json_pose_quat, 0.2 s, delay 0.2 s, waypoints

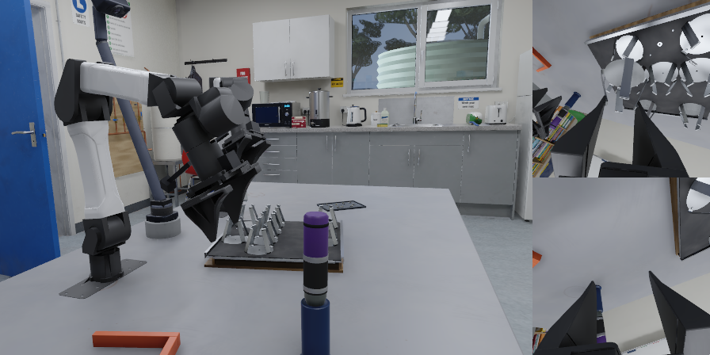R 356 -320 141, 43 10 -90, 11 98 16, 75. L 261 -34 182, 33 -40 -85, 38 88 -27, 43. Camera 672 -941 344, -34 93 -16, 94 34 -3
{"right": {"position": [0.356, -0.320, 0.141], "rotation": [0.217, 0.074, 0.971, 0.068], "gripper": 0.075}, "left": {"position": [0.261, -0.034, 0.182], "rotation": [0.206, 0.163, 0.949, -0.177], "gripper": 0.043}}

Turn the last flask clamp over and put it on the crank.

{"right": {"position": [0.315, -0.340, 0.146], "rotation": [0.157, 0.020, 0.987, 0.016], "gripper": 0.074}, "left": {"position": [0.250, -0.006, 0.152], "rotation": [0.213, 0.283, 0.932, -0.076], "gripper": 0.033}}
